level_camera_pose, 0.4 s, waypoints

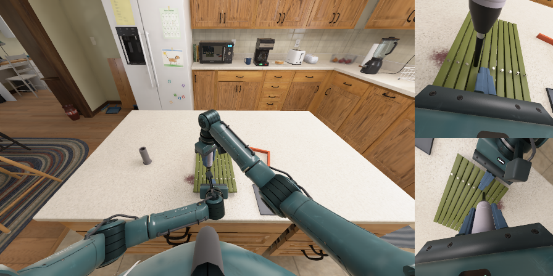R 6 457 409, 0 100 0, -71 0 -71, 34. L 26 583 386, 0 56 83, 100 0 0, 0. Base. Head 0 39. Camera 633, 0 63 78, 100 0 0
R502614352500600500429500429034 L507646347500556583600500500000 B500500500 E500500

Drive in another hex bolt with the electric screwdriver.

R502616352500600500429500429000 L506647346500557582600500500000 E499500
